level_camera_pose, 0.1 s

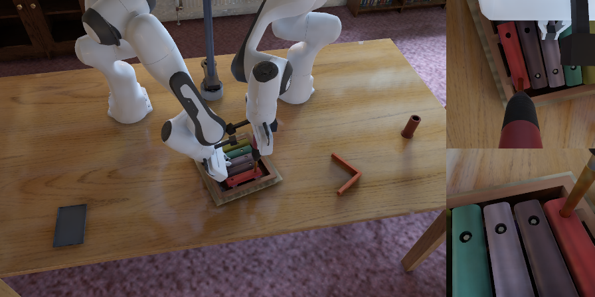R 16 1082 843, 70 71 11, 16 0 -99, 0. L 115 921 808, 0 100 1, -16 -1 99, 35. Camera 1137, 0 77 64, 100 0 0
R504771461570571511516500401000 L529730452500600501484499599035

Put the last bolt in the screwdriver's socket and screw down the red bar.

L529731452500600500484500599025
